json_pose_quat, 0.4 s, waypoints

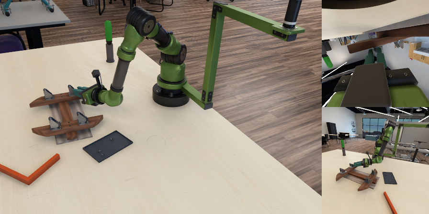R 385 -118 64, 40 -89 -22, 91 42 -4, 13. Camera 602 977 674, -42 -74 -54, -88 47 3
{"arm": {"position": [0.385, -0.118, 0.064], "rotation": [0.519, 0.410, 0.664, -0.349], "gripper": 0.013}}

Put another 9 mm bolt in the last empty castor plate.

{"arm": {"position": [0.381, -0.084, 0.096], "rotation": [0.492, 0.397, 0.702, -0.328]}}
